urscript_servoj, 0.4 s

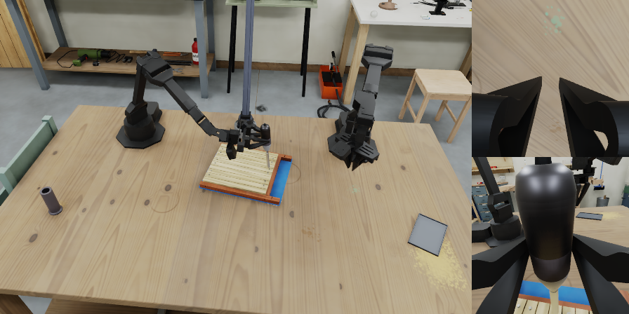R joints 60 23 101 128 40 41, 272 95 187, -1 99 -11, 100 1 0, 36. L joints 15 -8 113 0 74 148, 359 392 152, 2 0 -100, 72 69 1, 17. Camera 1300 84 1005, -74 -7 -66, -10 100 0
servoj([1.0388, 0.4074, 1.7678, 2.2284, 0.6997, 0.7176]) # right
rq_move(116) # right
servoj([0.2556, -0.1451, 1.9792, -0.0026, 1.2890, 2.5876]) # left
rq_move(191) # left

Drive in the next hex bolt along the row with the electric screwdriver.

servoj([1.0401, 0.4160, 1.7724, 2.2454, 0.7093, 0.6979]) # right
rq_move(132) # right
